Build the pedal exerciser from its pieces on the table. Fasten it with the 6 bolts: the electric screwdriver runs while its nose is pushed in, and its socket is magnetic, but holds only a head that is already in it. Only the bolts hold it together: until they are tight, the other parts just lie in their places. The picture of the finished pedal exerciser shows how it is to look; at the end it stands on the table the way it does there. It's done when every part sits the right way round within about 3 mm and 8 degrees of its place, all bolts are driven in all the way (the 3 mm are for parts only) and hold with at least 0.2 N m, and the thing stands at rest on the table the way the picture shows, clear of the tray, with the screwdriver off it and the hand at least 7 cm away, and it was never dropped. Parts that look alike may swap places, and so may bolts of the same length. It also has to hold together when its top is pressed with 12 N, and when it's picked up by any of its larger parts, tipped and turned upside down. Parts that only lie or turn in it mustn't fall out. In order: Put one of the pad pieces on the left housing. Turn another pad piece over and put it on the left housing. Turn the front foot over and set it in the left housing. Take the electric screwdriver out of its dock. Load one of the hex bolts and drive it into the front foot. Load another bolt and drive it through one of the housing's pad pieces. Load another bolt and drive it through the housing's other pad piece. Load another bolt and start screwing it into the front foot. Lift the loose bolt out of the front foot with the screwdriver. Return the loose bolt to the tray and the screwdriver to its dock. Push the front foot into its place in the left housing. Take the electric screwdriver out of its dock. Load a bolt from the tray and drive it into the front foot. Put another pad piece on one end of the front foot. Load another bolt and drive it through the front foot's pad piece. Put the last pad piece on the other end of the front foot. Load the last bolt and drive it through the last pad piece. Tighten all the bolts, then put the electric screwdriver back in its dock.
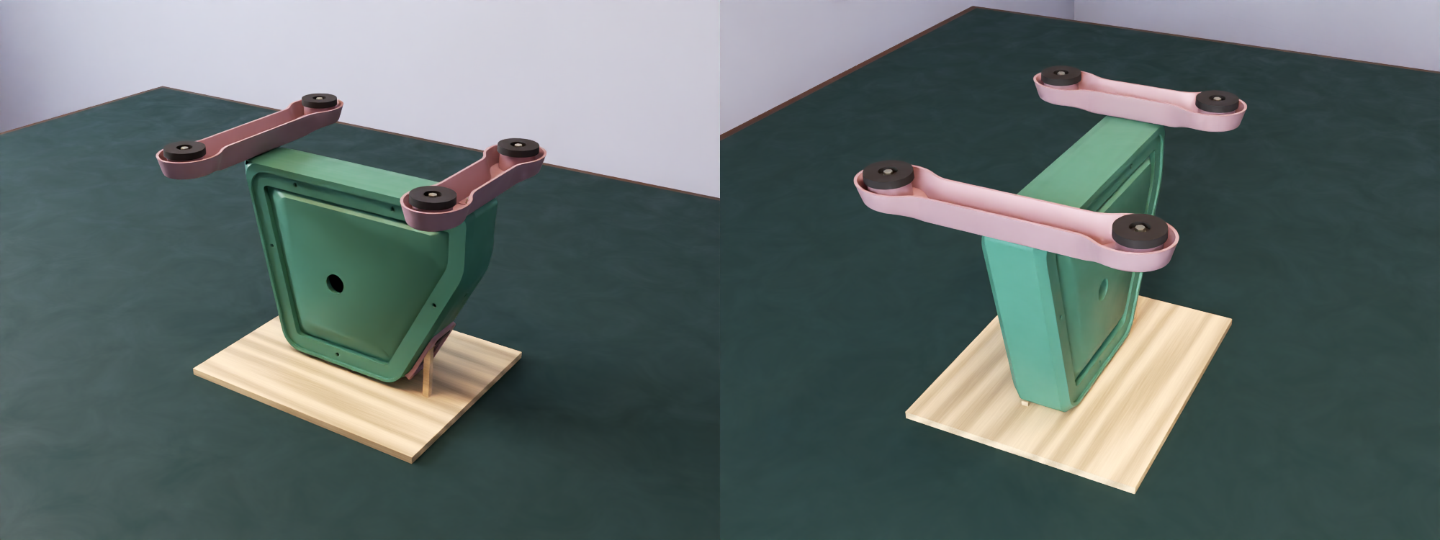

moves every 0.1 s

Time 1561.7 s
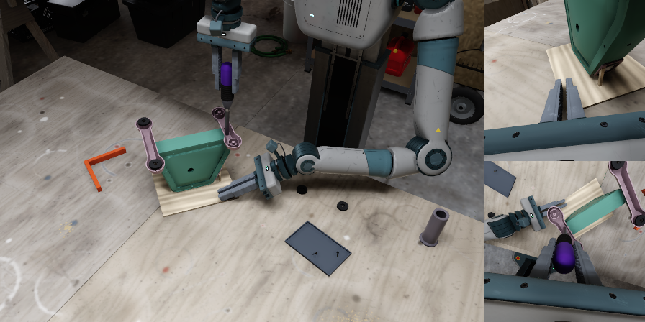C544 R493660483498600498407499537033e431596541 L486738463412546489488501599008e630708475

hold
hold
R499500500502500499500
hold
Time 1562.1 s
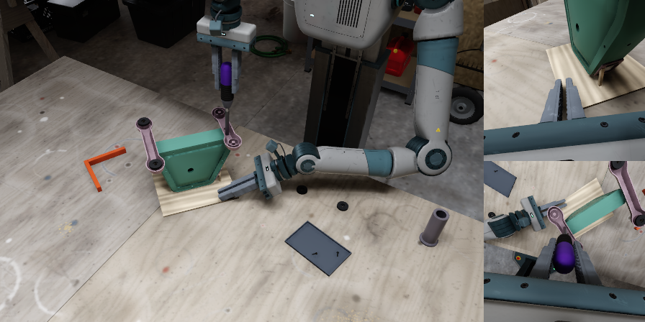C544 R493660484499600498407499537033e431596542 L486738463412546489488501599008e630707475

hold
hold
hold
hold
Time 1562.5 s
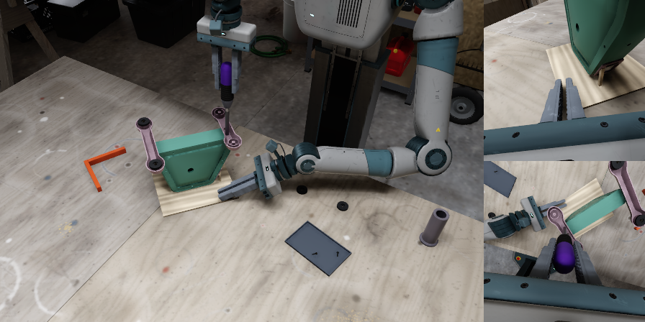C544 R493660484499600498407499537033e431596542 L486738463412546489488501599008e630707475

hold
hold
hold
hold
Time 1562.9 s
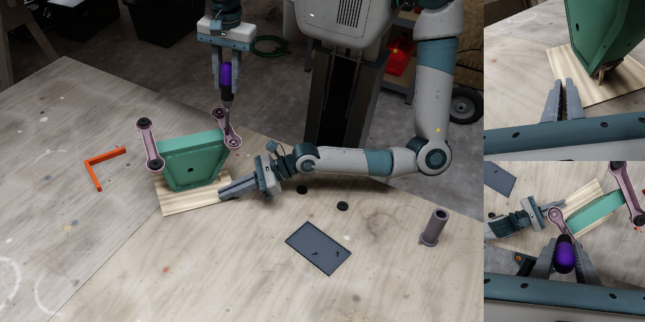C544 R493660483499600498407499537033e431596542 L486738463412546489488501599008e630707475

hold
hold
hold
R499500500
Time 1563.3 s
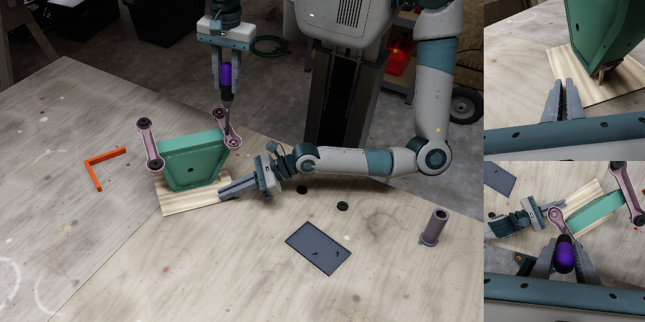C544 R493660483499600498407500537033e431596542 L486738463412546489488501599008e630707475

hold
hold
hold
hold
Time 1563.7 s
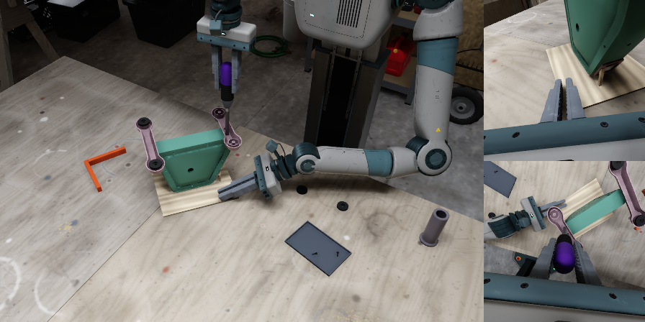C544 R493660483499600498407499537033e431596542 L486738463412546489488501599008e630707475

hold
hold
hold
hold
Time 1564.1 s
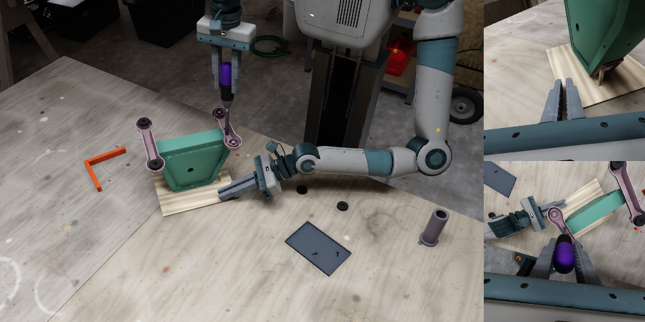C544 R492660483499600498407500537033e431596542 L486738463412546489488501599008e630707475

hold
hold
hold
hold
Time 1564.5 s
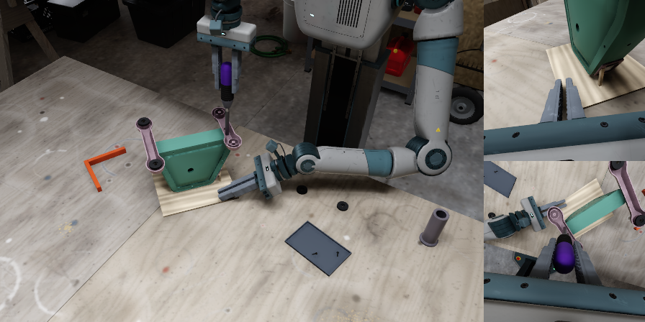C544 R493660483499600498407499537033e431596542 L486738463412546489488501599008e630707475

hold
hold
hold
hold
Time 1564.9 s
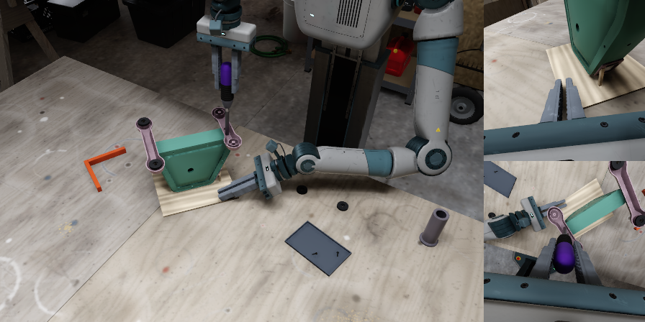C544 R493660483499600498407499537033e431596542 L486738463412546489488501599008e630707475

hold
hold
R499501500
R499500500
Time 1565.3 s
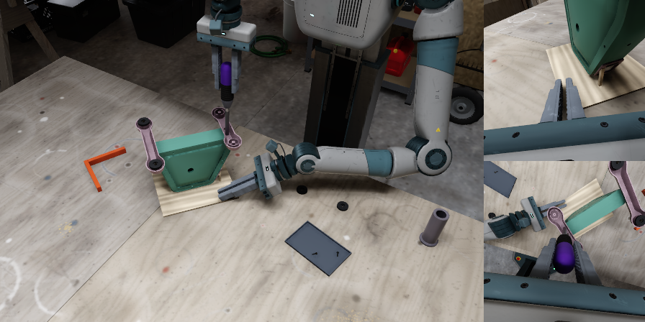C544 R493660483499600498407499537033e431596542 L486738463412546489488501599008e630707475

hold
hold
hold
hold
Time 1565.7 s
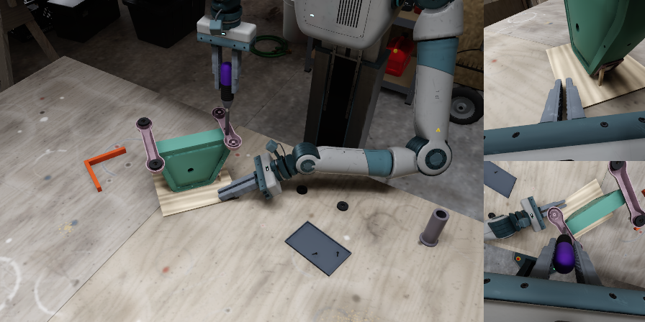C544 R492660483499600498407499537033e431596542 L486738463412546489488501599008e630707475

hold
hold
hold
hold
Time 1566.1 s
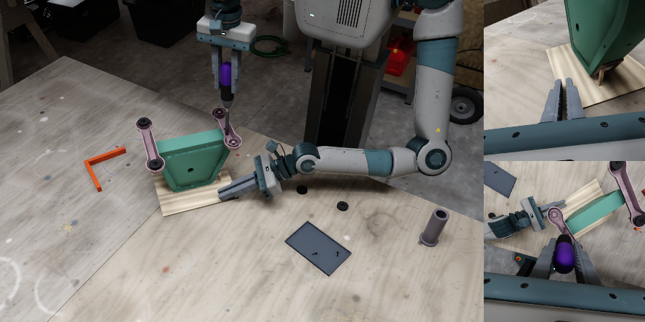C544 R492660483499600498407499537033e431596542 L486738463412546489488501599008e630707475

hold
hold
hold
hold
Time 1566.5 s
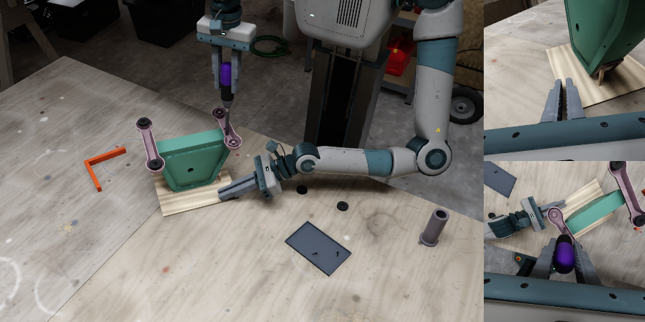C544 R492660483499600498407499537033e431596542 L486738463412546489488501599008e630707475

hold
hold
hold
hold
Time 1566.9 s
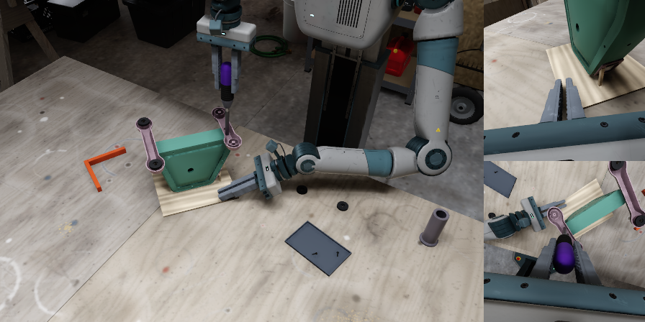C544 R492660483499600498407499537033e431596542 L486738463412546489488501599008e630707475

R499501501
hold
R499502501
R499501501
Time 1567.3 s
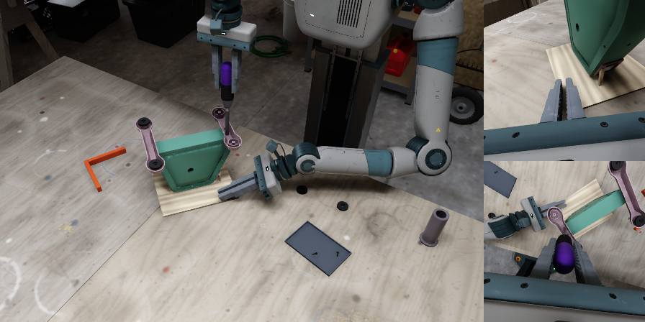C544 R492660483498600498407499537033e431596542 L486738463412546489488501599008e630707475

hold
hold
hold
R500501502
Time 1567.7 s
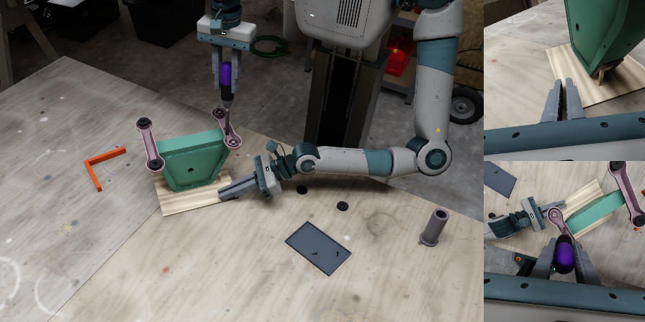C544 R492660483498600498407500537033e431596542 L486738463412546489488501599008e630707475

R503501505
R505502508503500499540
R504502508503500499540
R503502504503500498540
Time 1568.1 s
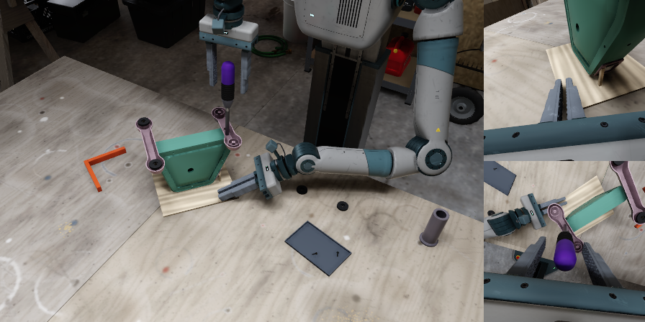C544 R494660486498600499407499537073e431596542 L486738463412546489488501599008e630707475

R500501501502500499537
R500501500501500499500
hold
R499500499
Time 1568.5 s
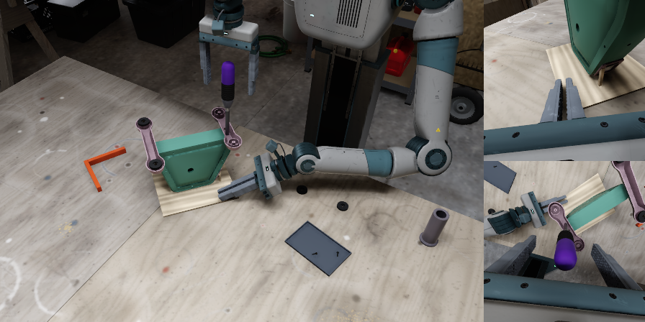C544 R494660486499600500407499537109e431597541 L486738463412546489488501599008e630707475

R499499499
hold
hold
hold
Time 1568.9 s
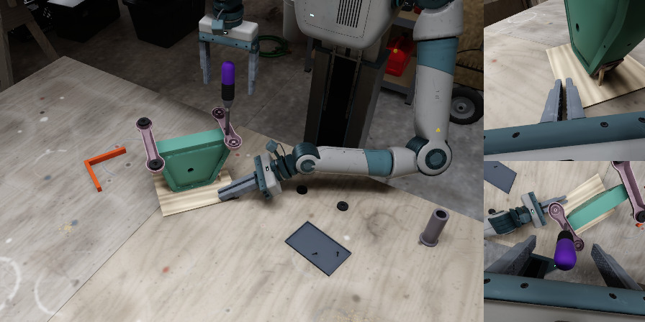C544 R494660486499600500407499537109e431597542 L486738463412546489488501599008e630707475

hold
hold
hold
hold
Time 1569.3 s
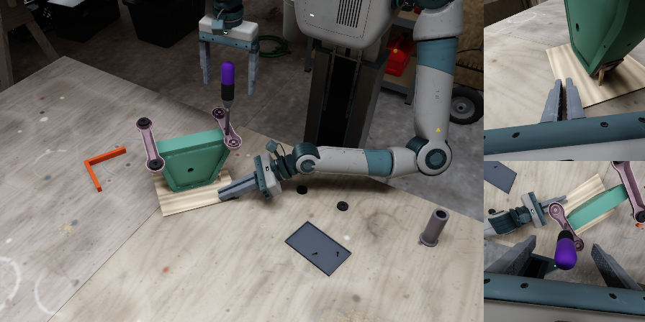C544 R494660486499600500407499537109e431597542 L486738463412546489488501599008e630707475

hold
hold
hold
hold
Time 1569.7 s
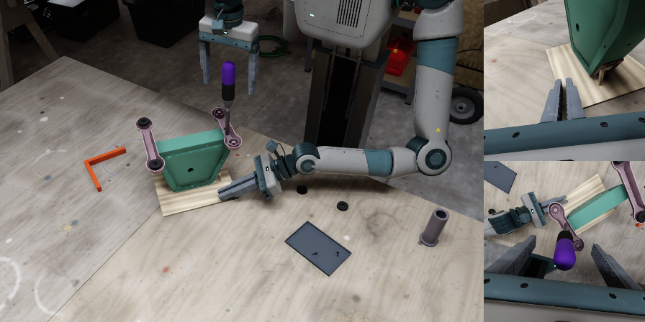C544 R494660486499600500407499537109e431597542 L486738463412546489488501599008e630707475

hold
hold
hold
hold
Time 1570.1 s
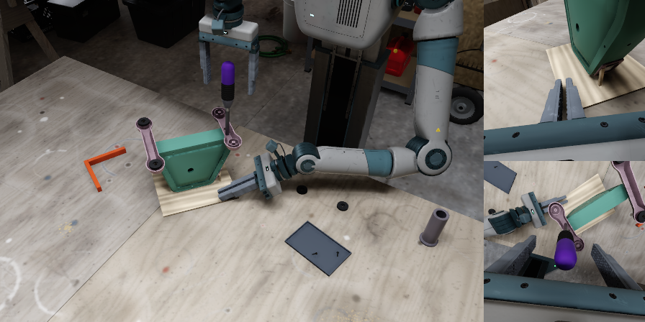C544 R494660486499600500407499537109e431597542 L486738463412546489488501599008e630707475

hold
hold
hold
hold
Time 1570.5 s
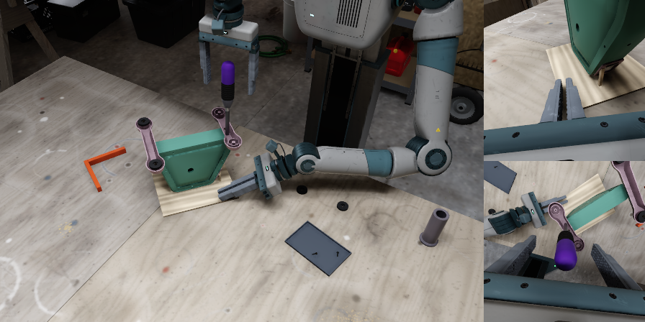C544 R494660486499600500407499537109e431597542 L486738463412546489488501599008e630707475

hold
hold
hold
hold
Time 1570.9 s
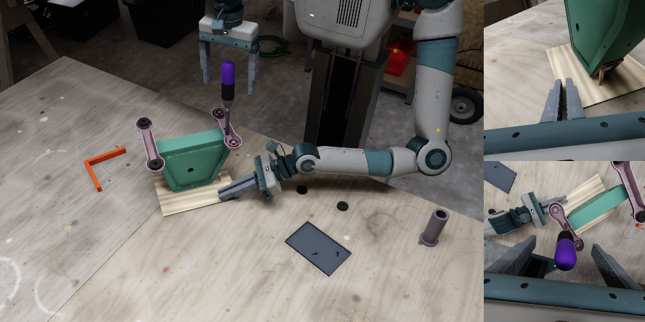C544 R494660486499600500407499537109e431597542 L486738463412546489488501599008e630707475

hold
hold
hold
hold
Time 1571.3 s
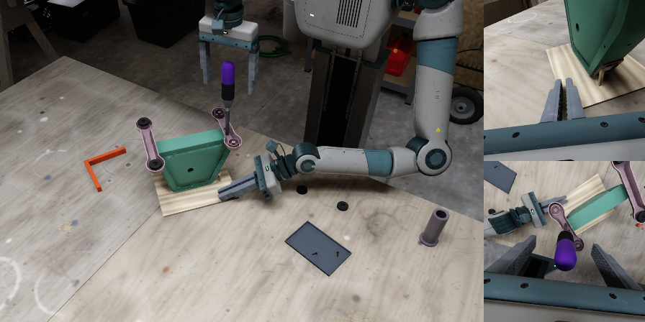C544 R494660486499600500407499537109e431597542 L486738463412546489488501599008e630707475

hold
hold
hold
hold
